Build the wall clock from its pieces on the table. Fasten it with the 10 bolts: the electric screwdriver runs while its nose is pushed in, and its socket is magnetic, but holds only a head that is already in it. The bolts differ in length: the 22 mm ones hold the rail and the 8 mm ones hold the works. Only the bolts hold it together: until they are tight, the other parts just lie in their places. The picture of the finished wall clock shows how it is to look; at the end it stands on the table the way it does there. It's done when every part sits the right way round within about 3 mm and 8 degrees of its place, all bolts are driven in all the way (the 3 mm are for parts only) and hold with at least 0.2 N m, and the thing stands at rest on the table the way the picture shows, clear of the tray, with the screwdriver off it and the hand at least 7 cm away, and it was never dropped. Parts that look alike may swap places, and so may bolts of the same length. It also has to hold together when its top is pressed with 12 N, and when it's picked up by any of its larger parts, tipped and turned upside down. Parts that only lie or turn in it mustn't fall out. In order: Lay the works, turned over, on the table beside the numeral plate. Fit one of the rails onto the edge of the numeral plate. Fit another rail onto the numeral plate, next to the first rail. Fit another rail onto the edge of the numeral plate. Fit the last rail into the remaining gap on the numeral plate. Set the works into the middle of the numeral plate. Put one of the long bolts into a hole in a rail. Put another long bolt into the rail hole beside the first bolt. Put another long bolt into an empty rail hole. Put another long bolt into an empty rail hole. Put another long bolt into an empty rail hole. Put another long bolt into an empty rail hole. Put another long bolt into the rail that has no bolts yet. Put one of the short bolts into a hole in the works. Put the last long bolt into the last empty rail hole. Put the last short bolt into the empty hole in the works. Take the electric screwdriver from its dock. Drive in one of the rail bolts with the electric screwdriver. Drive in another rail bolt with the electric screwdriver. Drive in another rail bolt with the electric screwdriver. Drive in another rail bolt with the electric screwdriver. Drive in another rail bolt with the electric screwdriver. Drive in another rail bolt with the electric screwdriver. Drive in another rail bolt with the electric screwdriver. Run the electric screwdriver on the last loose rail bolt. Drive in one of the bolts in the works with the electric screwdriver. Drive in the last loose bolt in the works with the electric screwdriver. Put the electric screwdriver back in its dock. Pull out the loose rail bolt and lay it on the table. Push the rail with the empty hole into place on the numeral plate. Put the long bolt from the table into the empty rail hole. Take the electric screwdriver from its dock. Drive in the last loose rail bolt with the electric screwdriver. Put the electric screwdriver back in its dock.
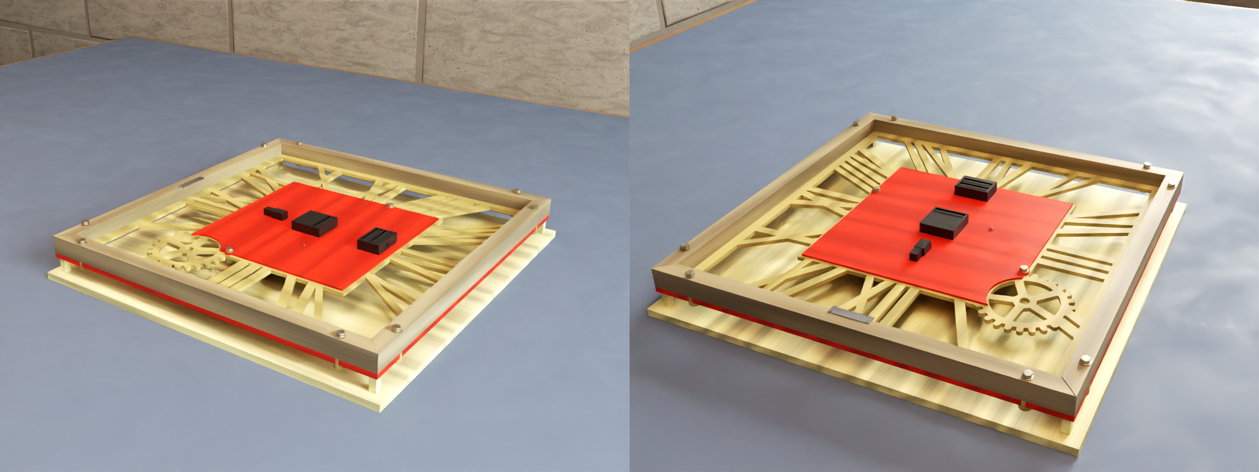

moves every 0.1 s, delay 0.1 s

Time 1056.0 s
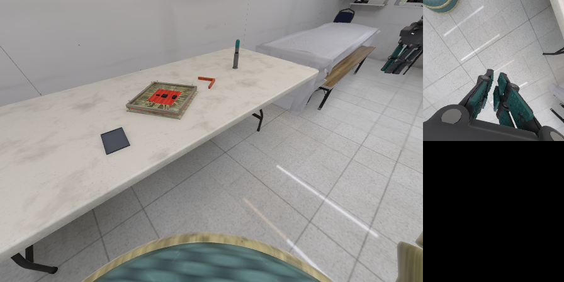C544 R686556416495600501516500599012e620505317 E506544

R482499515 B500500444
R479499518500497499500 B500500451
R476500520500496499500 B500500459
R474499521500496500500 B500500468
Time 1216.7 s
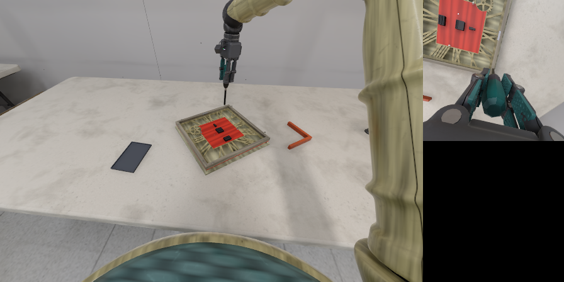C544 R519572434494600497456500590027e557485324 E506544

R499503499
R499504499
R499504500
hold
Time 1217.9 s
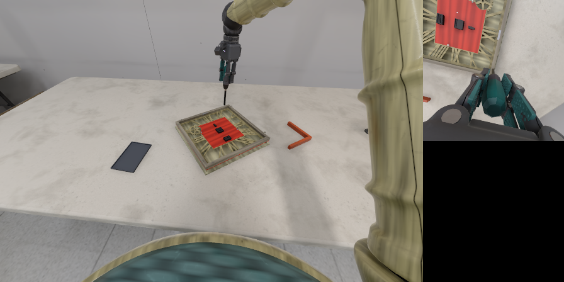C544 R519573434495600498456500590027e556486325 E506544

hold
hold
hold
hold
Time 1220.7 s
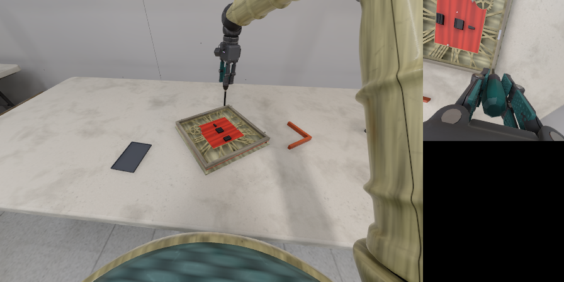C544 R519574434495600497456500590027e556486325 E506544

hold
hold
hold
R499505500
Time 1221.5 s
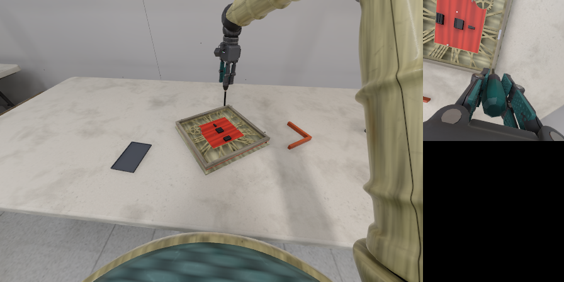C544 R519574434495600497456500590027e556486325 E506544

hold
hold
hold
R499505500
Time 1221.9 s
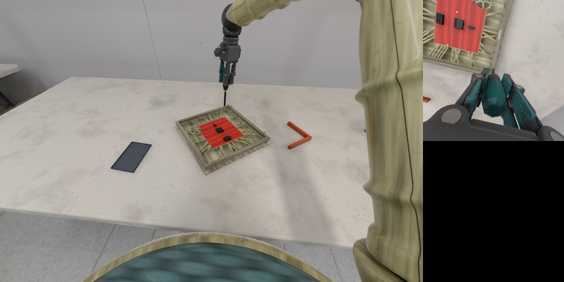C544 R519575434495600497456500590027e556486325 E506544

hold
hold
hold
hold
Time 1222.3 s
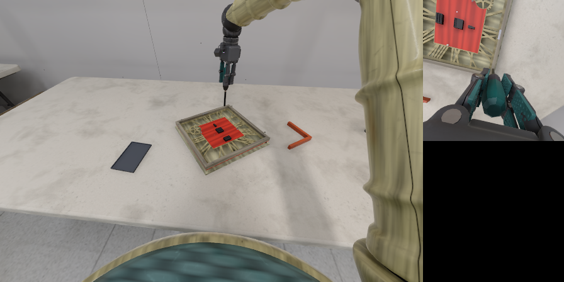C544 R519575434495600497456500590027e556486325 E506544

hold
hold
R499505499
hold
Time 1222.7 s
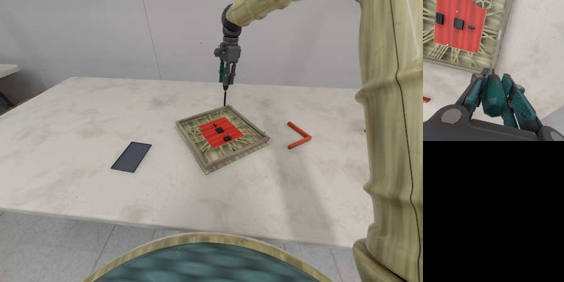C544 R519575434495600497456500590027e556486325 E506544

R499504500
hold
R499505500
hold
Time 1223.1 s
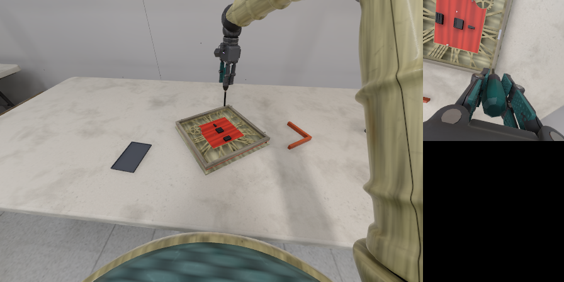C544 R519575434495600497456500590027e556486325 E506544

hold
hold
hold
R499505500
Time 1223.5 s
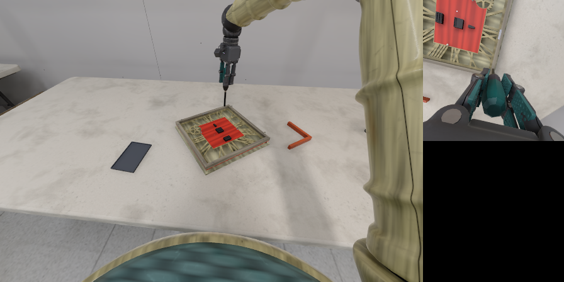C544 R519575434495600497456500590027e556486325 E506544

hold
hold
hold
hold
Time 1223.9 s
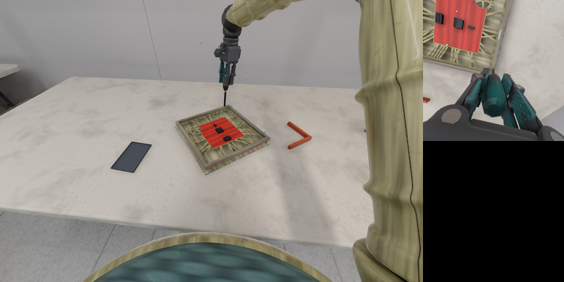C544 R519575434495600497456500590027e556486325 E506544

hold
hold
hold
hold
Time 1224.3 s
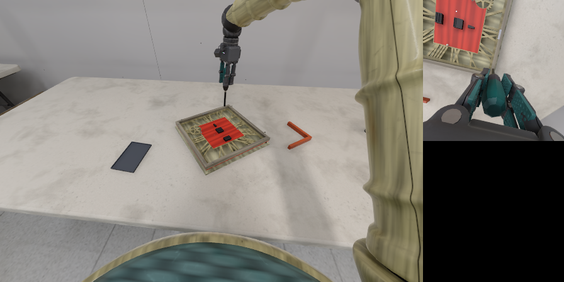C544 R519575434495600497456500590027e556486325 E506544

hold
hold
hold
hold
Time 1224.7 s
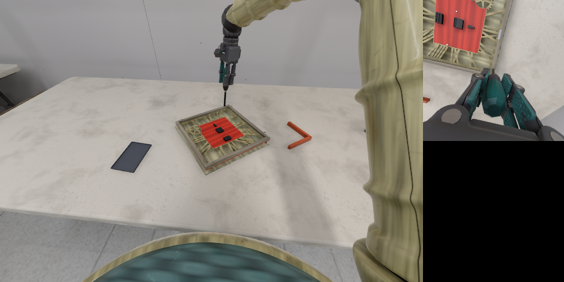C544 R519575434495600497456500590027e556486325 E506544

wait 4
Re407492483
hold
hold
hold
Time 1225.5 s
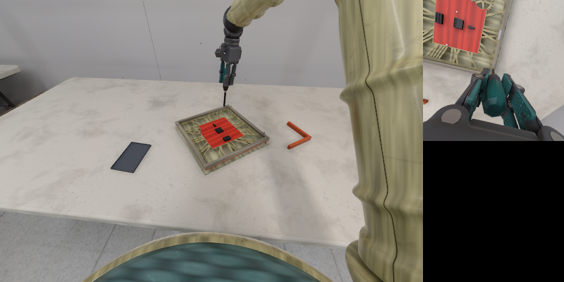C544 R519575434493600498456499590027e534484321 E506544

hold
hold
hold
hold
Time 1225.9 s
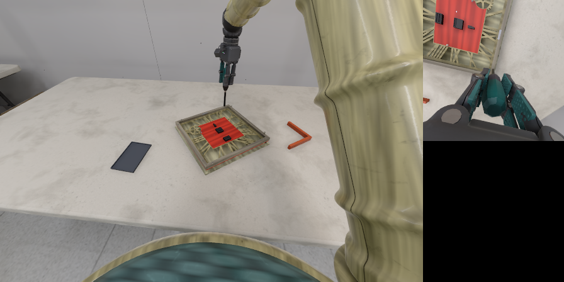C544 R519575434495600497456500590027e533484321 E506544

hold
hold
hold
hold
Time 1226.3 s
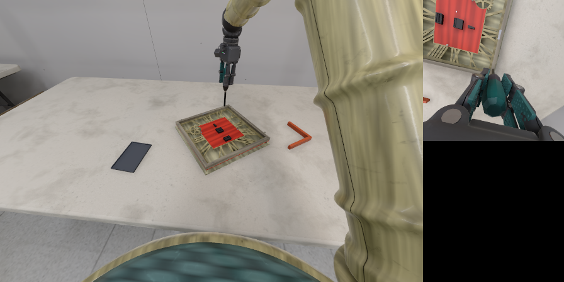C544 R519575434495600497456500590027e533484321 E506544

hold
hold
hold
hold
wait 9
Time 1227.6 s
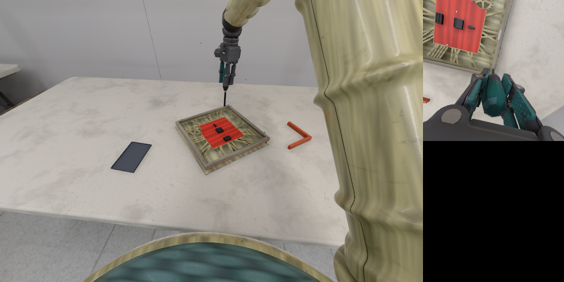C544 R519575434495600497456500590027e533484321 E506544

hold
hold
hold
hold
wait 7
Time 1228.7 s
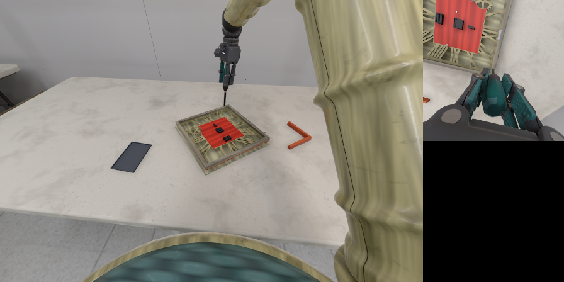C544 R519575434495600497456500590027e533484321 E506544

hold
hold
hold
hold
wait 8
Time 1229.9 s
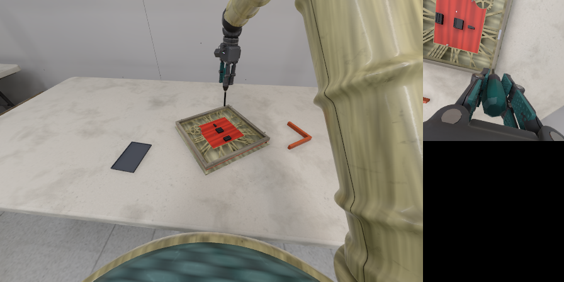C544 R519575434495600497456500590027e533484321 E506544

hold
hold
hold
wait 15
R500498500
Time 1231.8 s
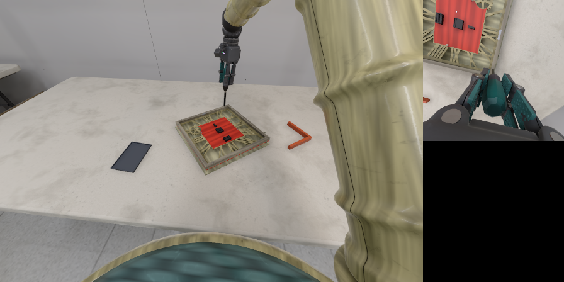C544 R519575434495600497456500590027e533484321 E506544

R500487500
R503478499
R509473498
R518480497
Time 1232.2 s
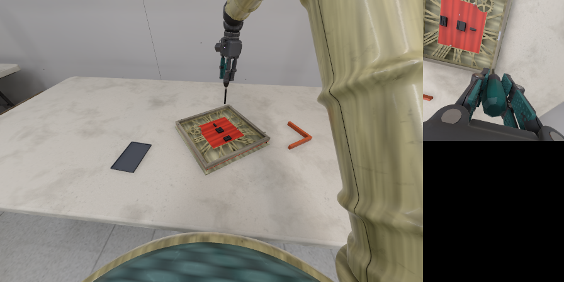C544 R521566434494600497456500590027e534482319 E506544

R526494498
R524506499
R514511500
R504508500
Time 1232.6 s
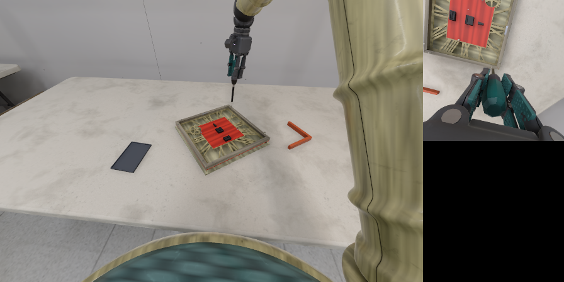C544 R529568433494600497456500590027e539480318 E506544

R500503500500499499500
hold
hold
hold
hold
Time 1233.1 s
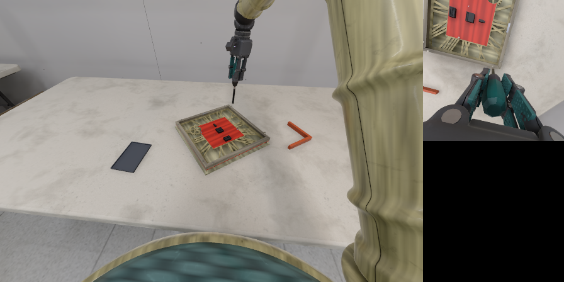C544 R529569433495600497455500590027e539481319 E506544

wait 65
R499500498
R497501495
R495503494
R496503495
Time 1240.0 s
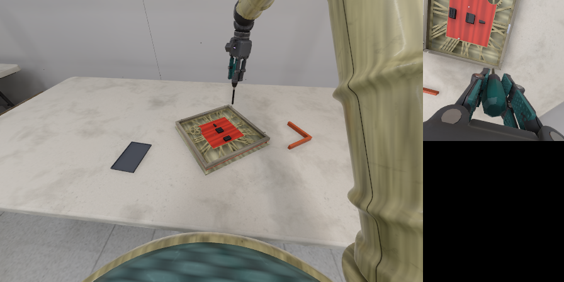C544 R528570432495600497455500590027e538480318 E506544

R498503498
R500502499
R500501500
R500501500
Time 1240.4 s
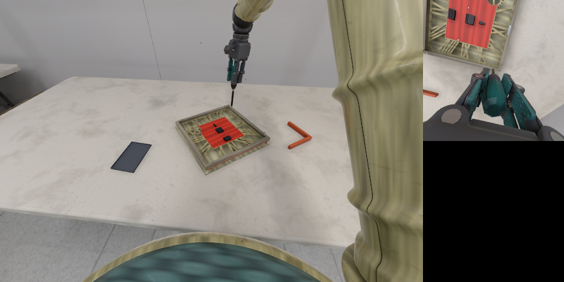C544 R528572431495600497455500590027e538480318 E506544

R500501499
R500502499
R500501499
R500502500
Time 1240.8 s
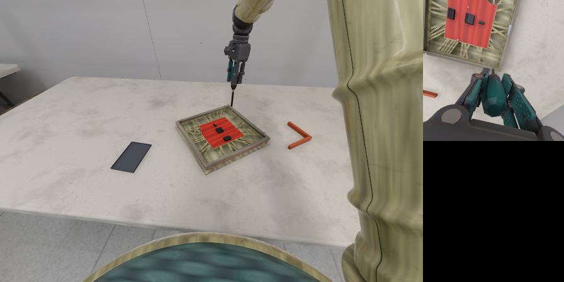C544 R528572431495600497455500590027e538480318 E506544

hold
R500503500
hold
R499503500
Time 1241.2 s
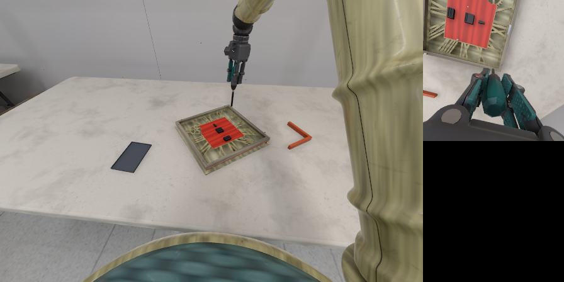C544 R528573431494600497455500590027e538480318 E506544

R499503500
R499504500
hold
hold
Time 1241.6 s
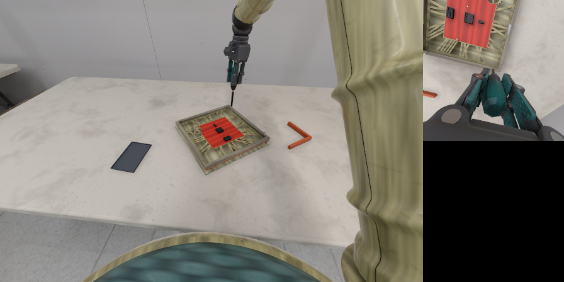C544 R528573431495600498455500590027e537480318 E506544

hold
hold
hold
hold
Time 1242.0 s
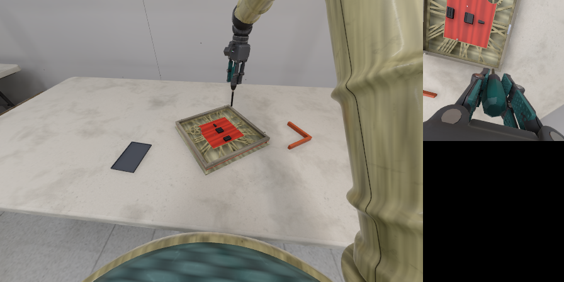C544 R528573431495600498455500590027e537480318 E506544

hold
hold
hold
hold
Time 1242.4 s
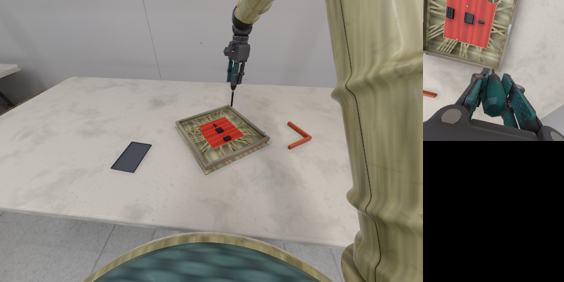C544 R528573431495600498455500590027e537480318 E506544

R500504500
R500505500
hold
hold
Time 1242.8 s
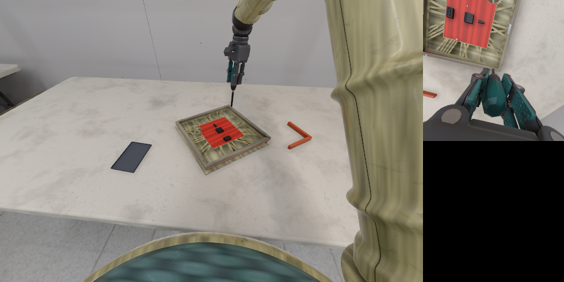C544 R528573431495600497455500590027e538480318 E506544

R499504499
hold
hold
R500504500
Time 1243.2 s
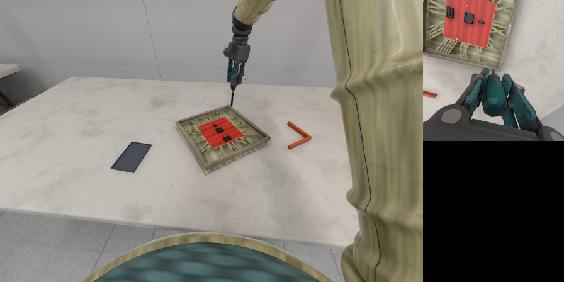C544 R528573431495600498455500590027e537480318 E506544

R500505500
hold
hold
hold
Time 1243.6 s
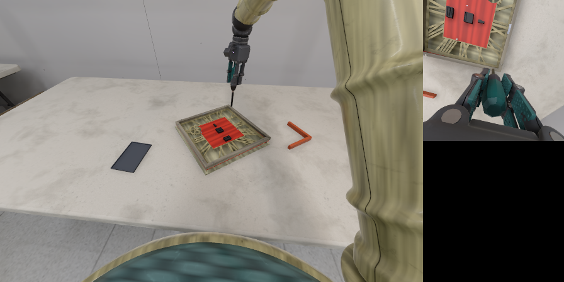C544 R528574431495600498455500590027e537480318 E506544

hold
hold
R499505499
hold
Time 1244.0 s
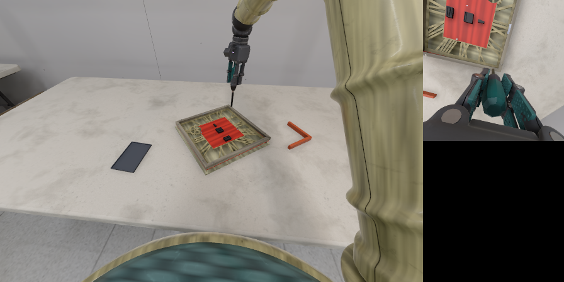C544 R528574431495600498455500590027e537480318 E506544

hold
R500504500
hold
hold
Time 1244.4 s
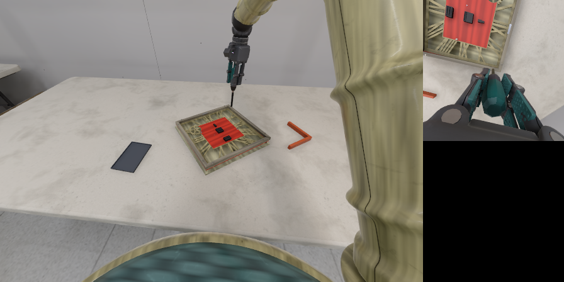C544 R528574431495600498455500590027e537480318 E506544

R499505499
hold
hold
R500504500
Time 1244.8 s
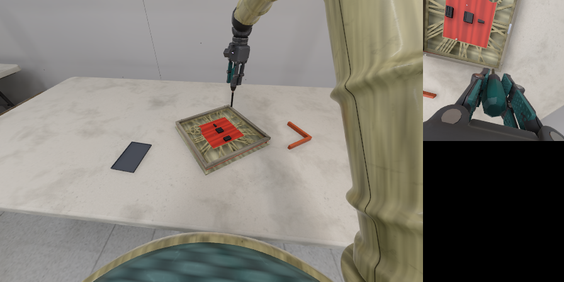C544 R528574431495600498455500590027e537480318 E506544

hold
R500505500
hold
hold
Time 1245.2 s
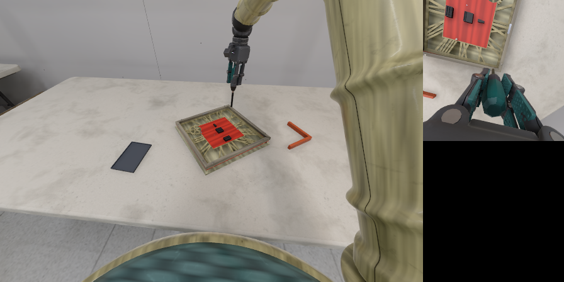C544 R528574431495600498455500590027e537480318 E506544

hold
hold
hold
R499505499
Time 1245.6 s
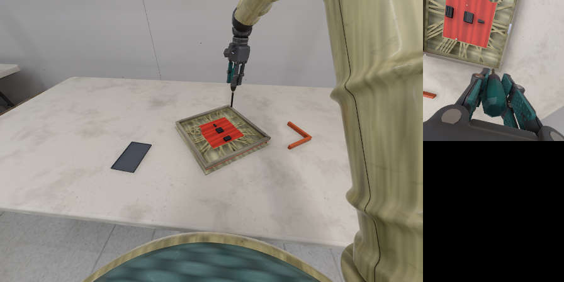C544 R528574431495600498455500590027e537480318 E506544

hold
hold
hold
hold
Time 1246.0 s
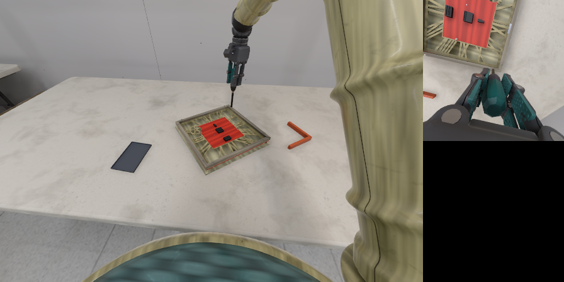C544 R528574431495600498455500590027e537480318 E506544

hold
hold
hold
R500505500
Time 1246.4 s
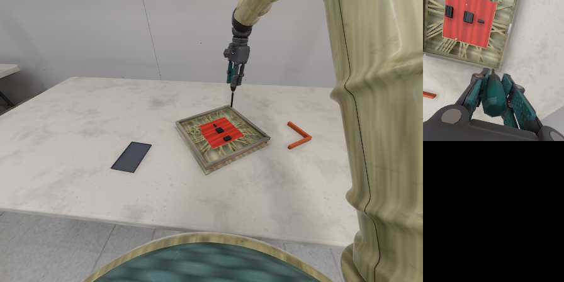C544 R528575431495600498455500590027e537480318 E506544

hold
hold
hold
hold
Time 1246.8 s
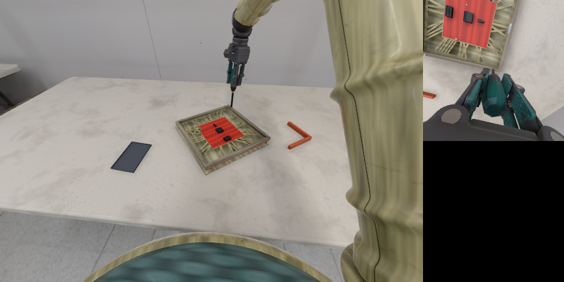C544 R528575431495600498455500590027e537480319 E506544

hold
hold
R499505499
hold
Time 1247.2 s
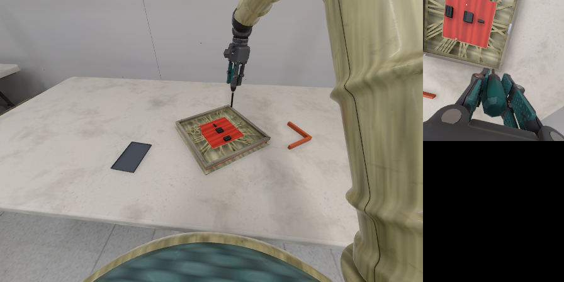C544 R528575431495600498455500590027e537480318 E506544

R499504500
hold
hold
R500505499
